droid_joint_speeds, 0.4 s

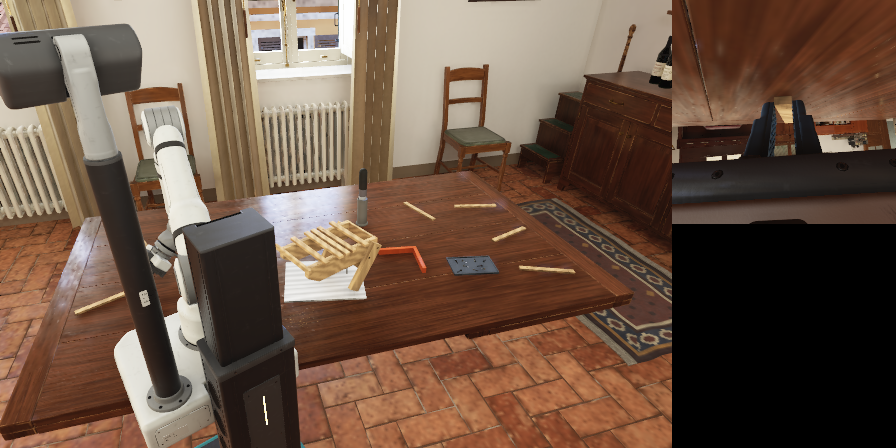R joints 10 46 123 69 55 13, 462 104 22, -5 79 -62, -100 -6 0, 15. Torso joints 455. Base. Camera -782 227 874, 70 -50 -50, -58 -82 0

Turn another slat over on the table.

[-0.16, -0.43, 0.13, -0.25, -0.33, 0.48, 0.89, 0.000, 0.000, 0.000, 0.000]
